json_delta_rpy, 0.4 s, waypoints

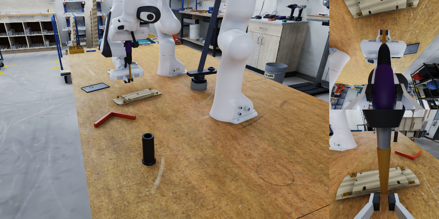R 399 -91 78, -4 96 -27, 100 4 0, 14. L 398 -78 280, 4 -47 -88, 100 8 0, 34. Camera 692 1173 509, -33 -84 -44, -93 37 0

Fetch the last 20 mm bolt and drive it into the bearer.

{"right": {"position": {"x": 1.3, "y": -22.8, "z": -0.1}, "rotation": {"roll": -0.5, "pitch": 0.2, "yaw": 0.0}}, "left": {"position": {"x": -3.8, "y": 1.4, "z": 2.5}, "grip": 0.00}}
